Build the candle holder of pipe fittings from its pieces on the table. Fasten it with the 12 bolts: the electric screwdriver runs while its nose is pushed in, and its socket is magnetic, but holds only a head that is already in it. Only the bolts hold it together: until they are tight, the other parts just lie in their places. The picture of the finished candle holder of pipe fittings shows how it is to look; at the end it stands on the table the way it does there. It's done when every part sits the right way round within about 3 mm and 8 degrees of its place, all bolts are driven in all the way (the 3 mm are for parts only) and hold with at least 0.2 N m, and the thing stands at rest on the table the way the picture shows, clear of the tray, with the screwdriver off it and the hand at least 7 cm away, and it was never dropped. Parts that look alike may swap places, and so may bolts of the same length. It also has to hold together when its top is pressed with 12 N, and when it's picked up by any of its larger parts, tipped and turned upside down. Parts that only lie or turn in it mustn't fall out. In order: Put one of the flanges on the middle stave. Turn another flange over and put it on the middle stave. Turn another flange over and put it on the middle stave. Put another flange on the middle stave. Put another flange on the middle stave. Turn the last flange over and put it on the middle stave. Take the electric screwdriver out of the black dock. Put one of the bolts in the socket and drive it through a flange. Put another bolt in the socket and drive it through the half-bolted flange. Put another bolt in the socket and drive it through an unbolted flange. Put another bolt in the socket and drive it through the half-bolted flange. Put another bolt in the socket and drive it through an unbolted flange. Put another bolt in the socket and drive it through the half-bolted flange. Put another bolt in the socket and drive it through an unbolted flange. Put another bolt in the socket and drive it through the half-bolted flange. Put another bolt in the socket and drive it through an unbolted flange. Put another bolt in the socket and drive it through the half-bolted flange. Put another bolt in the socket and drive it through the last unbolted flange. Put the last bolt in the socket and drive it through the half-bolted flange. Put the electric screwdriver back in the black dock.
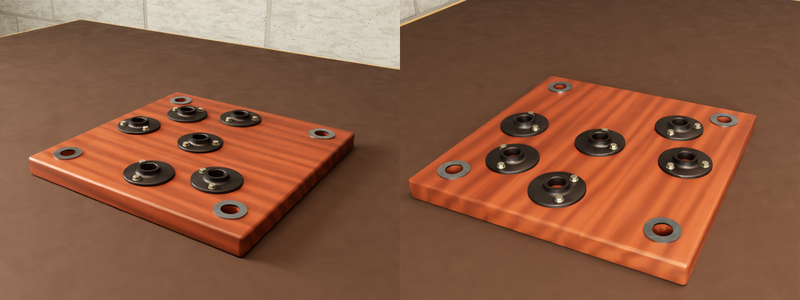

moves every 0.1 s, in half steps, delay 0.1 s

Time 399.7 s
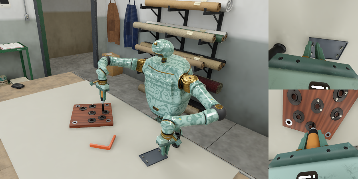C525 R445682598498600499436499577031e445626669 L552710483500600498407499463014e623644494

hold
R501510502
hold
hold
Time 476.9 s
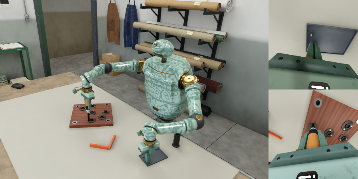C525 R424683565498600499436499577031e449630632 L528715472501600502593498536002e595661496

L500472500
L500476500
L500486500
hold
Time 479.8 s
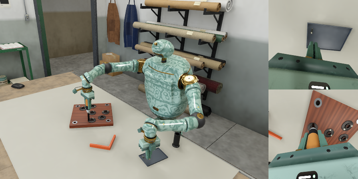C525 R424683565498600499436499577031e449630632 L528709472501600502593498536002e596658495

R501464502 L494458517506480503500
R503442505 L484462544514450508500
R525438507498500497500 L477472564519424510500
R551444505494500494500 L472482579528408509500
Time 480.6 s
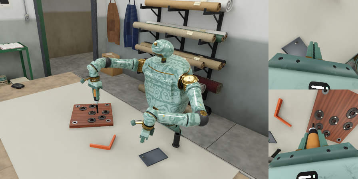C525 R442665566505599491436511576031e447621640 L518698498480595523519480596002e599653493

R605464509486500485500 L471484593550406490500
R605464509486500485500 L470486592555408487500
R605462509485500486500 L469486590557410483500
R603464510485500486500 L469484590560414479500
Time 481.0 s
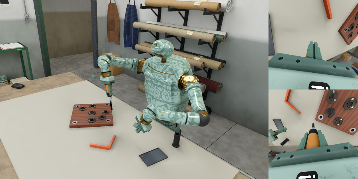C525 R467656568516596478438527574031e446618648 L510694521464584540445446564002e601654494

R594472506486500485500 L469484590564418474500
R576482504489500488500 L467486586566422471500
R553498499491498492500 L469486585567426468500
R528514496 L469484585569428464500
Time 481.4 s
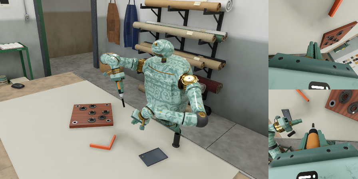C525 R483653569523593471441537571031e446617650 L504691538455573551415447501002e599656494

R511518496498500497500 L471484577566438466500
R505514497 L476488567557452471500
R503508498 L484492551544464477500
L487494533530476485500
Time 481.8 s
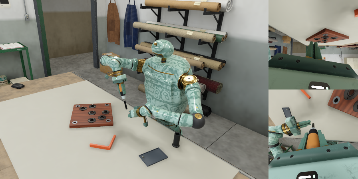C525 R486657568525592469441540571031e446620649 L497688554447558561419485443002e595659496

L490494519520486491500
L494496513512492493500
L498498508505496497500
hold
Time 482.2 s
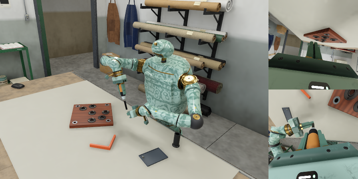C525 R486657568525592469441540571031e446620649 L495688557445555563423496436002e594660496

R501498502
L500500500500500500500
hold
hold
L503498501
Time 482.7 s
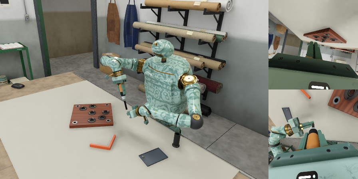C525 R486657568525592469441540571031e445620649 L495688557445555563423496436002e594661496

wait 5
R501498502
R504502502
R506506503499500498500
R509510504
R508510502
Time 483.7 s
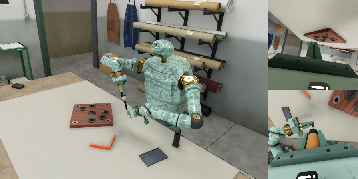C525 R486658568526592469442540570031e445621649 L495688557445555563423496436002e594661496

R505508501
R504506500
R502506499
R502506499
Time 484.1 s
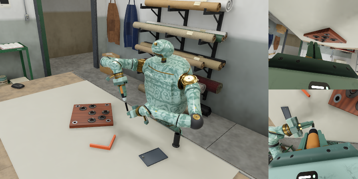C525 R487661568526592469442540570031e445622649 L495688557445555563423496436002e594661496

R503504501
R503504501
R504506500
R503506498
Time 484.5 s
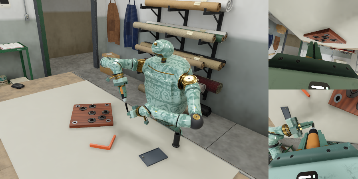C525 R487661568526591469442540570031e445623649 L496688557445555563423496436002e594660496

R504508500
R504508500
R504508500
R503508498
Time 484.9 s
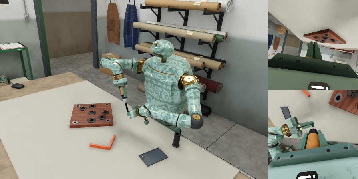C525 R488662568526591468442541570031e445623649 L496688557445556563423496436002e594660496

hold
hold
R501500502
R500494504
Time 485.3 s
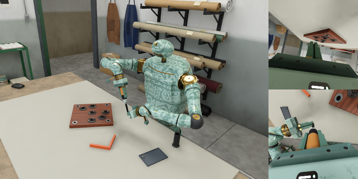C525 R488663567526591469441540570031e445623649 L496688557445556563423496436002e594660496

R502494503
hold
hold
hold
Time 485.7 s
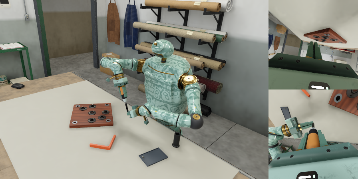C525 R488662568525592469442540570031e445623649 L495688557445555563423496436002e594660496

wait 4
L500498500500500500514
R501498502 L500498500500500500512
hold
hold
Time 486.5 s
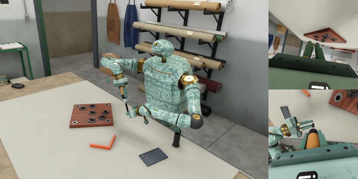C525 R488662568526592469442540570031e445623649 L495688557445555563423496436014e594660496

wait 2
R501496502
R496484505
R492470509
R474472511503500505500 L504502491490506506500
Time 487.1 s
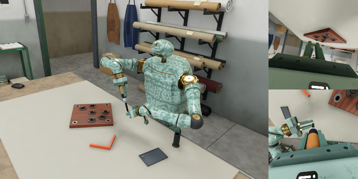C525 R487659569526592469442540570031e445621650 L495688557445555563423496436014e594660496

R449486509508500509500 L508506477476516514500
R430506506513500511500 L513510458459532524500
R419524508518500515500 L520514442445546532500
R413532506519500517500 L523514431435558535500
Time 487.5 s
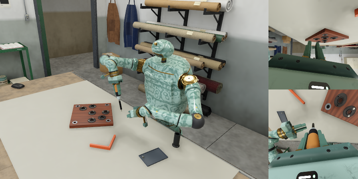C525 R472660571518596478438528574031e446619650 L498690548448564558414466461014e596659495

R411534506519500517500 L525512428431566536500
R411534506520500518500 L523512424431570533500
R412532505518500519500 L522512422435574531500
R428530503515500517500 L523512424439580526500
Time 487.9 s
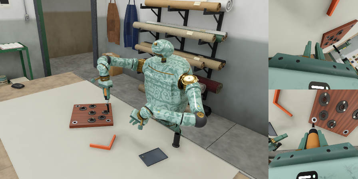C525 R452667572505600493436509576031e446620646 L504693532458578546426441532014e598656494

R444530503511500512500 L524512426440584524500
R469526502508500507500 L522510427442586520500
R488522503505500504500 L521512425446586515500
R498518501502500503500 L525514423450590513500
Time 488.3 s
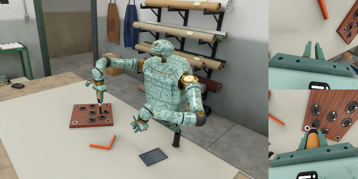C525 R444674572499600500436500577031e446622643 L509696515471590534477459588014e596654494

R500512500 L526514422452594509500
R501504502 L525512420456596505500
R501500502 L524510419459596501500
L525510420463596496500
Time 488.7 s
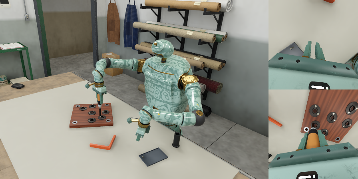C525 R444676572499600500436499577031e446623643 L514699499484596521539487591014e594653494

L526512422468596493500
L519522438474580492500
L513534462482558492500
L508538482489538493500
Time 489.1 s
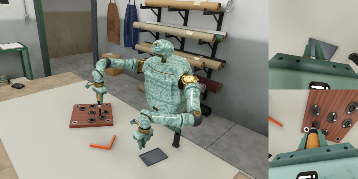C525 R444676572499600500436499577031e446623643 L519704483498600505589499546014e590655495

L505534493494520497500
L502524499496510500500
L500516500497506499500
L501508502
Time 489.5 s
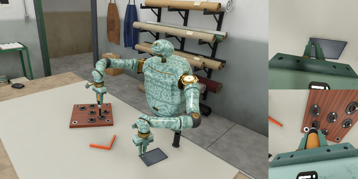C525 R444676572499600500436499577031e446623643 L520710481500600502593499536014e590658496

L501502502
hold
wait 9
R503502501
R503506501
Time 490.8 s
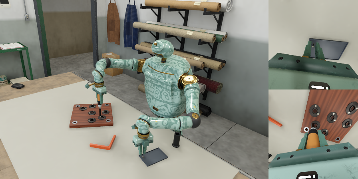C525 R444676572499600500436499577031e446623643 L519711481501600502593498536014e590659496

R501506502
R501506502
R504506502
R504504502
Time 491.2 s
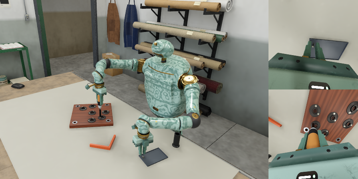C525 R444678572499600500436499577031e446624643 L519711481501600502593498536014e590659496

R501504502
R501506502
R501498502
hold
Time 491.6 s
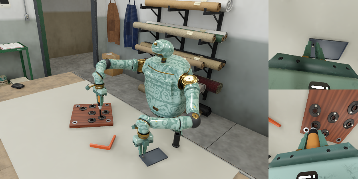C525 R444679572499600500436499577031e446625643 L520711481501600502593498536014e590659496

R500498500
hold
hold
hold
hold
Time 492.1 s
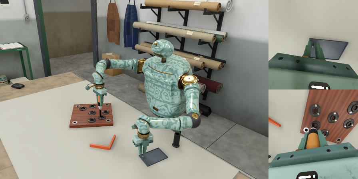C525 R444679572499600500436499577031e446625643 L519711481501600502593498536014e590659496

R500498500
R496498498
hold
R503498501
R506500503
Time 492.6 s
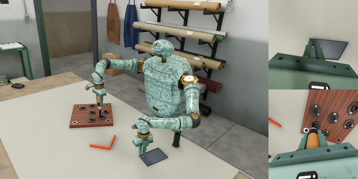C525 R444679572499600500436499577031e446625642 L519711481501600502593498536014e590659496

R506498503
R505498501
R501498502500500500500
R498500504
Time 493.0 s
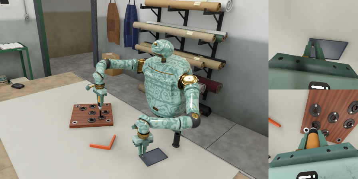C525 R444680572498600500436499577031e446625643 L519711481501600502593498536014e590659496

R495500503
R497500502
R503500501
R504500500
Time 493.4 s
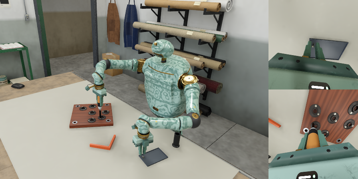C525 R444680572499600500436500577031e446626643 L519711481501600502593498536014e590659496

hold
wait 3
R501498502
R501502502
R501508502
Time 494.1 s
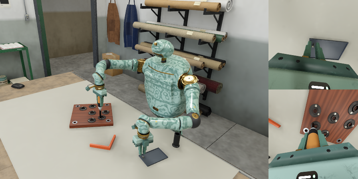C525 R444681572498600500436499577031e446626643 L519711481501600502593498536014e590659496

R503510501
R501512502
R501510502
hold
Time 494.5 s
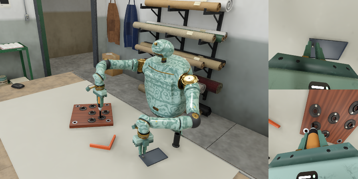C525 R444682572498600499436499577031e446626643 L520711481501600502593498536014e590659496

R501508502
hold
hold
R501508502
